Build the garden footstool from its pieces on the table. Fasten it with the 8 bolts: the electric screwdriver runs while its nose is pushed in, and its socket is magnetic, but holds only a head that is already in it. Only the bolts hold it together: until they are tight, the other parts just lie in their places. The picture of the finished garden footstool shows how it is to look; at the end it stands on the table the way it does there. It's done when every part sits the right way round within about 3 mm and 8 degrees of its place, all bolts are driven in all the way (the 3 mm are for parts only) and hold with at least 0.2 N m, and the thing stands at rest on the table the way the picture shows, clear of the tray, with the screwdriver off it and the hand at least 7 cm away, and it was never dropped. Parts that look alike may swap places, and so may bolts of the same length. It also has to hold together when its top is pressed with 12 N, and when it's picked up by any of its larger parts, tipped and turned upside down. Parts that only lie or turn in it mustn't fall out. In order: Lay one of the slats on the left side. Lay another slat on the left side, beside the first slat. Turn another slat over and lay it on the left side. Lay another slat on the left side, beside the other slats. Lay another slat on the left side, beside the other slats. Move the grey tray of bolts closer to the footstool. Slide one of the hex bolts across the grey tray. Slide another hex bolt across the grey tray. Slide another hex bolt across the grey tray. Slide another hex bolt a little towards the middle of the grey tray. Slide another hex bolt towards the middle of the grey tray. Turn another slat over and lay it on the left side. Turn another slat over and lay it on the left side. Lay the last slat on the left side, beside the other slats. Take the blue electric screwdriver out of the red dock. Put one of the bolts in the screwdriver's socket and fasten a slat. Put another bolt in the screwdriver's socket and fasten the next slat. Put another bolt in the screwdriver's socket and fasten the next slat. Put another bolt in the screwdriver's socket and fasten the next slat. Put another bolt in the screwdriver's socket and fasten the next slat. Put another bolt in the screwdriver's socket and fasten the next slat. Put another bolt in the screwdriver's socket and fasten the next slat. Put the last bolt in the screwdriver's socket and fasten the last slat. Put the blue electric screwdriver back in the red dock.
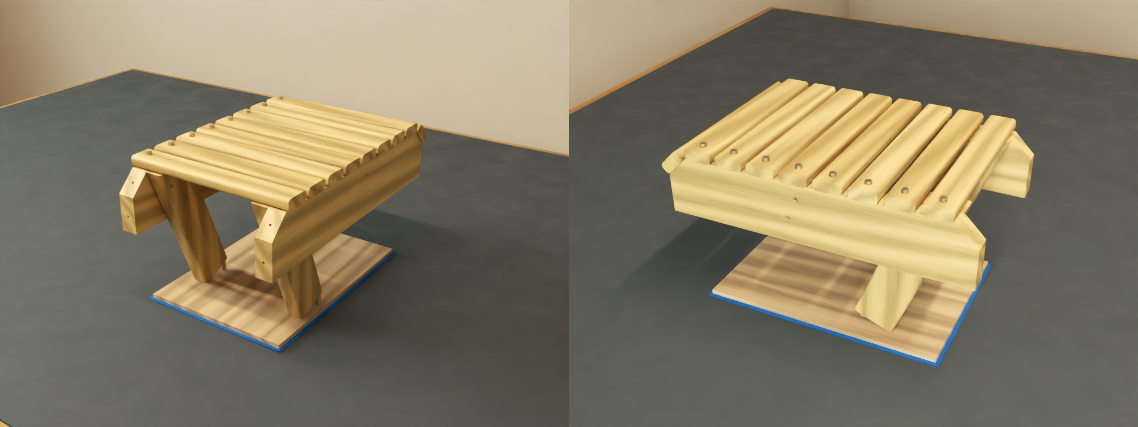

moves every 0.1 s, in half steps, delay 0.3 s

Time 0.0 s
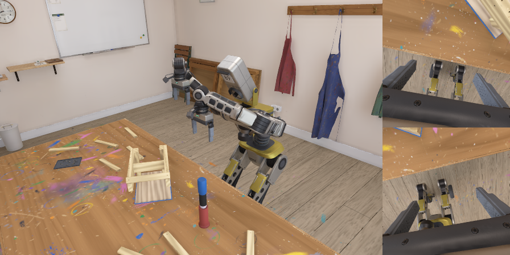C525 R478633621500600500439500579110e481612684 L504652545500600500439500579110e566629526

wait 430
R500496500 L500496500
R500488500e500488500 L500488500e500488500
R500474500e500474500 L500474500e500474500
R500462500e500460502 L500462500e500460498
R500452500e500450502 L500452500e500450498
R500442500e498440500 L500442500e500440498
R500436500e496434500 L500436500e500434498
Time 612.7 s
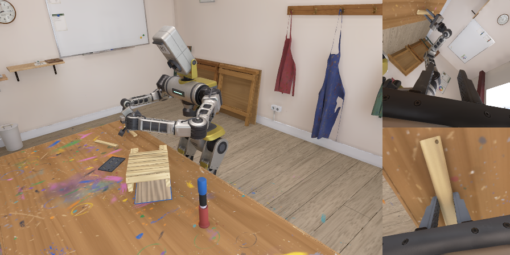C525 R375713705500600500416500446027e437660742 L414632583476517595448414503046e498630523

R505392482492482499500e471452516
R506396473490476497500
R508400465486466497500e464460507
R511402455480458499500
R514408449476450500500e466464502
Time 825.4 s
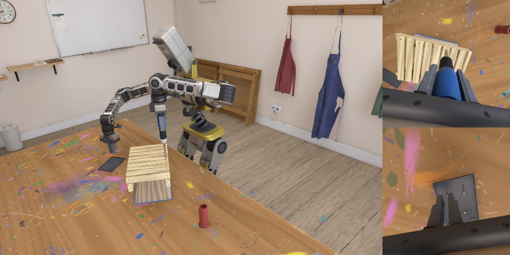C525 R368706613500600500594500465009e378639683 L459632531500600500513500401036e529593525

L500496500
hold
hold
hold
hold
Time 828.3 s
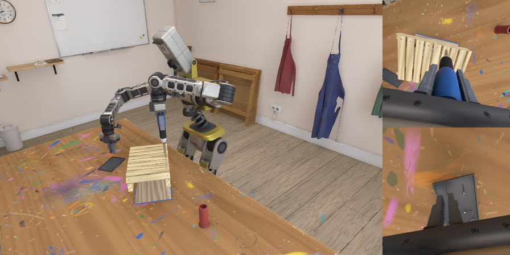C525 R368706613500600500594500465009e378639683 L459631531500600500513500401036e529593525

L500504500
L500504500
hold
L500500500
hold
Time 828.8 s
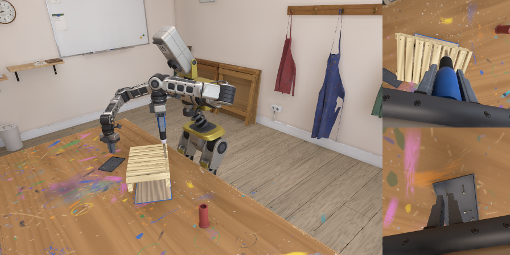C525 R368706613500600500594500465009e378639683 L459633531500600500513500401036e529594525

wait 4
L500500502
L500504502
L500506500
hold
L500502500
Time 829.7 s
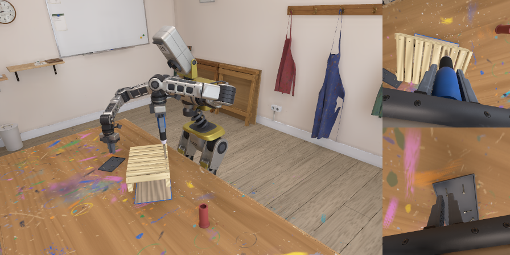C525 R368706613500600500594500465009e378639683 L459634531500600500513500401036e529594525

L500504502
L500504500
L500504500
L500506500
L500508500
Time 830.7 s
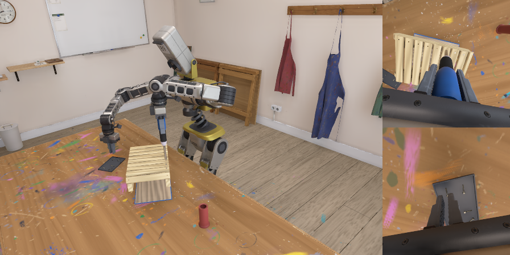C525 R368706613500600500594500465009e378639683 L459636531500600500513500401036e529595525

hold
L500508498
hold
hold
L500506500
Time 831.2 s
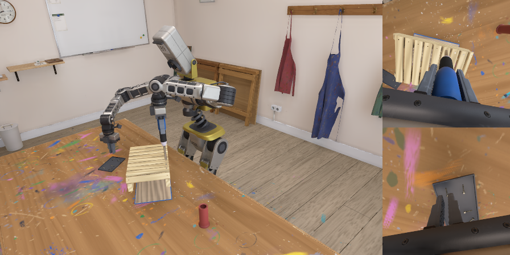C525 R368706613500600500594500465009e378639683 L459636531500600500513499401036e529595525

Le482566477
hold
L502510496
hold
hold
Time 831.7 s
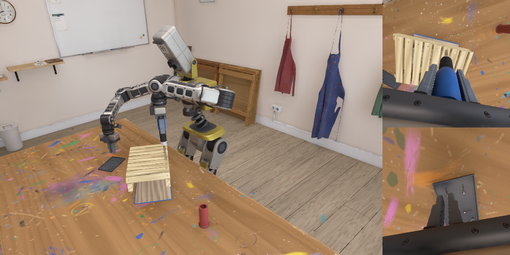C525 R368706613500600500594500465009e378639683 L459636532501600499512499401036e528598523

L500508500
hold
L500508500
L500510500
hold
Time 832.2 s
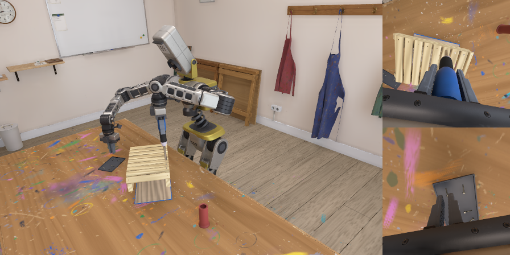C525 R368706613500600500594500465009e378639683 L459636531500600500513500401036e527603522

hold
hold
hold
L500510500
hold
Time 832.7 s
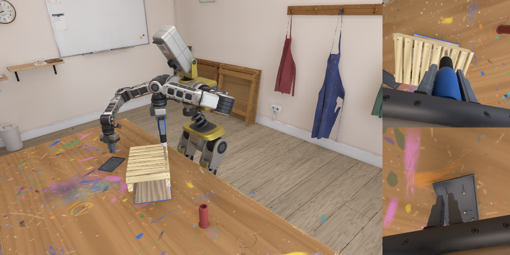C525 R368706613500600500594500465009e378639683 L459637531500600500513499401036e527603522

hold
hold
hold
L500510498
hold
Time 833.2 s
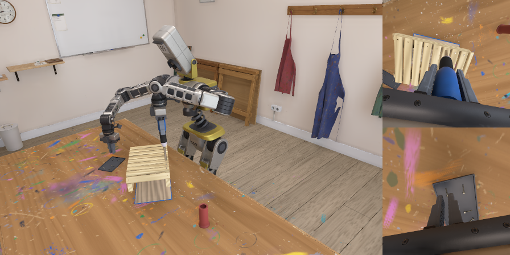C525 R368706613500600500594500465009e378639683 L459637532500600499513499401036e527603522

R500504498
R500508498 L500508500
R500516500
R500526500500498500500
R500534500500496500500
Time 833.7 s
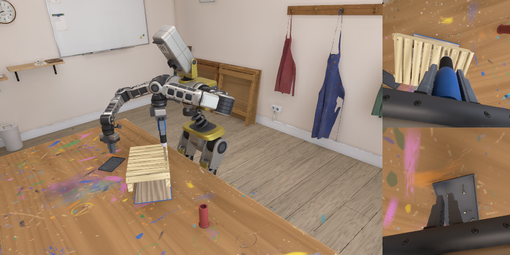C525 R368706613500600500594500465009e378639683 L459637531500600500513500401036e527603522

R500534498
R500530500500498500500
R500526500 L500510500
R500518500
R500512500
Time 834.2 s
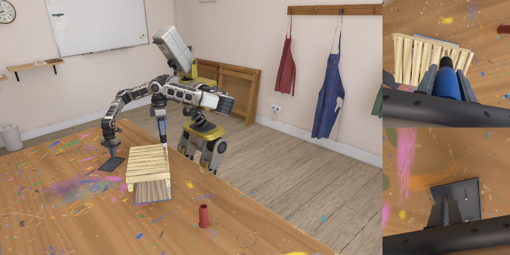C525 R368714613500600500594500467009e379642682 L459637531500600500513500401036e527603522

R500508500
hold
R500504500500500500497
hold
R498504500500500500497 L500510498
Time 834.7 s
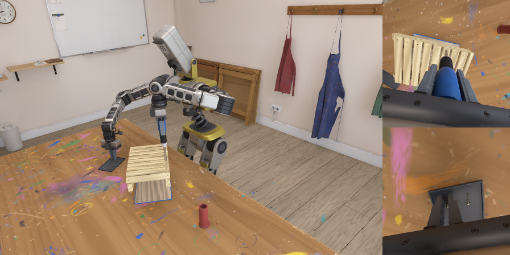C525 R368717613500600500594500467009e379644682 L459637532500600499513499401036e527603522

hold
hold
R498504500502500500508
L500510500
R500504500500500500500
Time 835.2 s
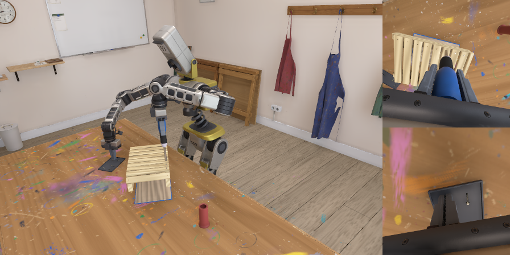C525 R368717613500600500594500467002e379644682 L459638531500600500513500401036e527604522

hold
hold
hold
hold
hold
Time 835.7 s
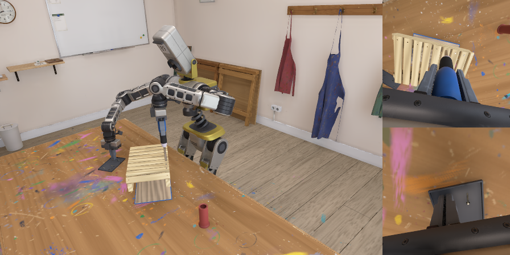C525 R368717613500600500594500467002e379644682 L459638531500600500513500401036e527604522

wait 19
R500500500 L500508500
R500488500 L500502500
R504472496494496498500 L500494500
R513454487479490493500 L500484500
R523448478465484488500 L494466504
R528452470453478485500 L481432515e473454512
R532462466445476486500 L460422531e458426523
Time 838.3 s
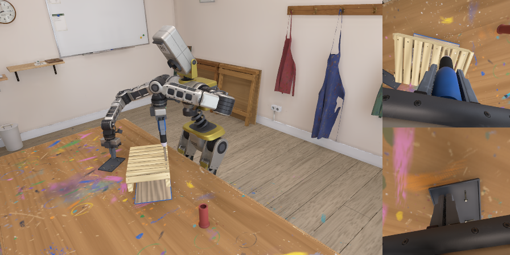C525 R368713612501600497595498469002e379643683 L459637531500600500513500401036e527603522

R534470464443476488500 L439434548e440426528
R534474464443478492500 L424456562e428434533
R535476461441478494500 L418474566
R536476463439480494500 L418484566e418462536
R534476466440482496500 L419492568
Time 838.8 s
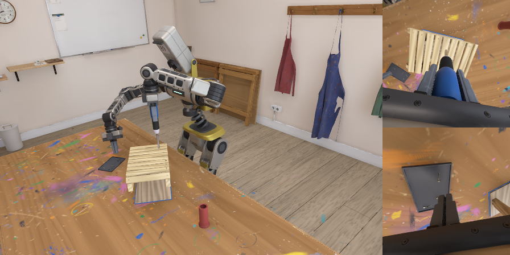C525 R376702604517588455598479495002e381642697 L449622539501600500513500401036e518591526

R532476466440484498500 L418498566
R534478464438486502500 L416506564
R533480462438488502500 L416514564
R534482464442490504500 L418522566
R532484464446494504500 L419528568
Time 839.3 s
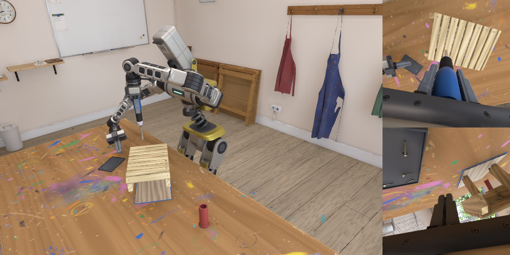C525 R385696594530551420595481523002e387650706 L427619557501600500513500401036e496582536

R528488466456496503500 L422536566e426510559
R522492470470498502500 L428546561
R514496477484500503500 L439558548
R509498483 L454564535
R503500492498500500500 L471564520
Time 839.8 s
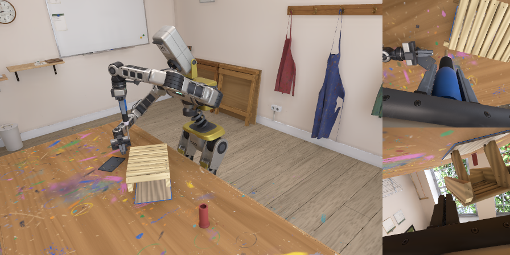C525 R393692585535511407594497535002e400671702 L406627575501600500513500401036e474583550

L487554511
L496536504
L502518504
L502506502
hold
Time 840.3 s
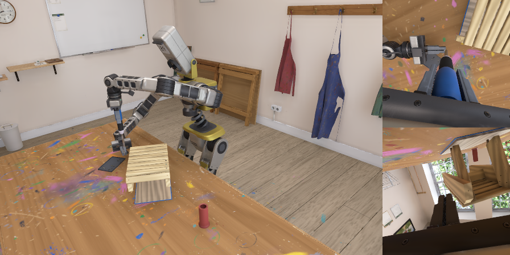C525 R395691582535506406594500535002e403675699 L397643582500600500513500401036e464591556

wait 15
L500498500
hold
hold
hold
hold
L498502500
L494506498
L492512499
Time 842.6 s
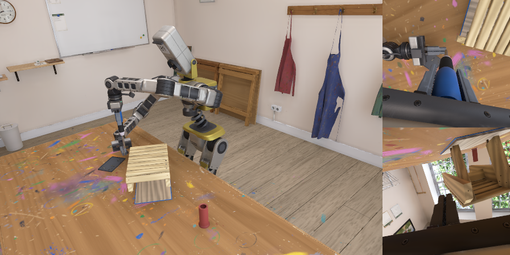C525 R395691582535506406594499535002e403675699 L397645582500600500513500401036e463592556

L490516499
L492516501
R500498500 L496512500
L500508500
L500508502
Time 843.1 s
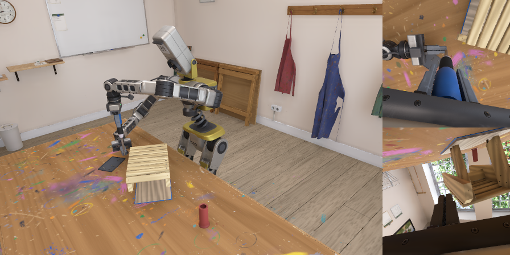C525 R395691582535506406594499535002e403675699 L395648582501600500513500401036e462594557

L500510502
L500514500
L500514500
L500514498
L502512500
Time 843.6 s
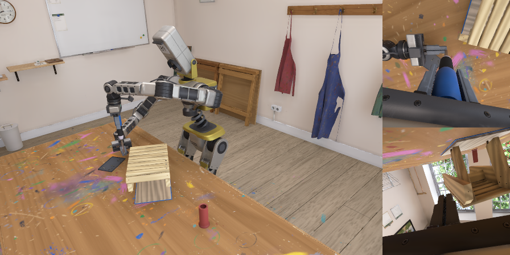C525 R395692582535507406594499535003e403675699 L394650582501600500513500401036e461595557

hold
L504508500
L504508502
L502508502
L498506504500500500500
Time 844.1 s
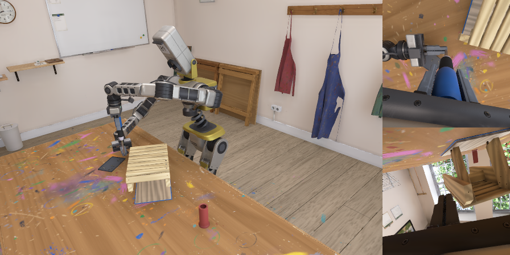C525 R395692582535507406594500535003e402675699 L395652582500600501513501401036e462596556

L498506502
L496506500
R502496498498500500508 L498504498
L500502500
L502500500
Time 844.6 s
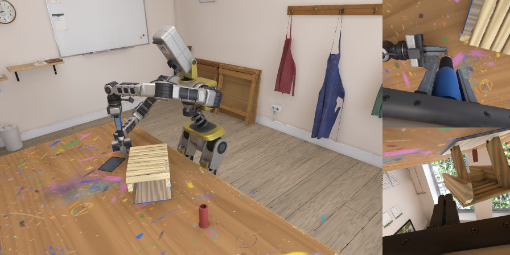C525 R395692582534507406594499535003e403675699 L395652583500600500514500401036e461595556

L502498500
L502500500
hold
hold
hold
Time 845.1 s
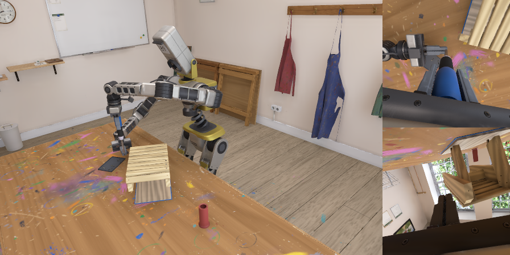C525 R395691582535506406594500535002e403675699 L394651582500600500513500401036e461595556

R500498500500500500508
hold
hold
hold
hold
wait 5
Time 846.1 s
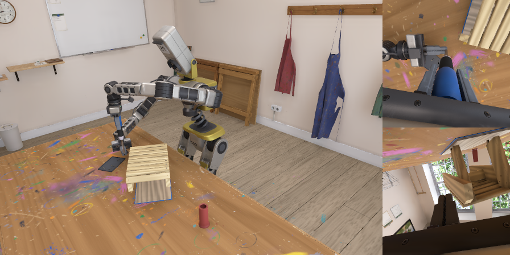C525 R395691582535507406594500535002e402675699 L395651582500600500513500401036e462595556

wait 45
R502498500498500500515
R502498500498500500507
hold
R500504502502500500497
hold
R500502500500500500500
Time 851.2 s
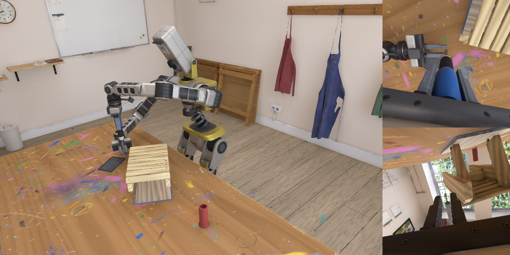C525 R395691581535506406594500535017e403675699 L395652583500600500513500401036e461595556

R500500500500500500497
hold
hold
hold
hold
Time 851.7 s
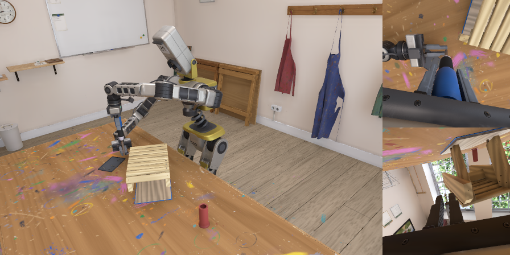C525 R395691582535506406594500535011e403675699 L395651582500600500513500401036e462596556

hold
R500500502500500500503 L500496500
R497500512502500500500 L500486500
R492500525508500499497 L502470500
R484504535526502496497 L506442500
R479510542546504495500 L512420495
R475512542560506494500 L527406482
R475512538568510493500 L540404469
R474512536570514495500 L557412458
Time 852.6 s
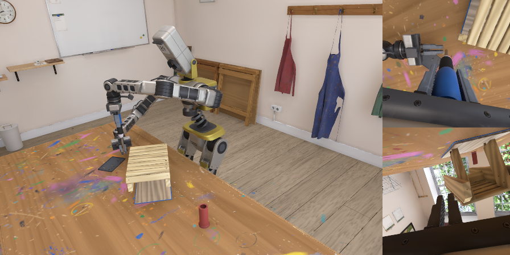C525 R393691586534514407594496534009e400670703 L395645582500600500513500401036e462593557

R474514536570518497500 L571426451
R476514534570522499500 L583444448e577468448
R474514534568526501503 L586456444
R474516534566528503500 L590470441
R476516534567530507497 L590478439
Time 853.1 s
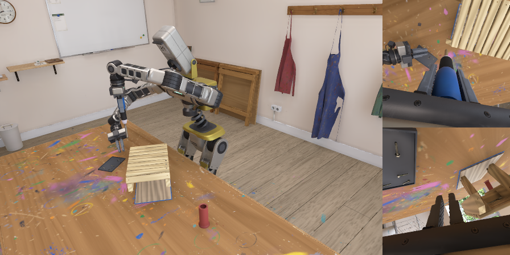C525 R387695596528563428596476515011e385645705 L407622574500600500513500401036e474582551

R478518532563530512500 L590488438
R480520527557528512500 L590494438
R484524523547524511500 L590504438e592516461
R487526519537520511500 L590514439
R493526513523512508500 L584528444
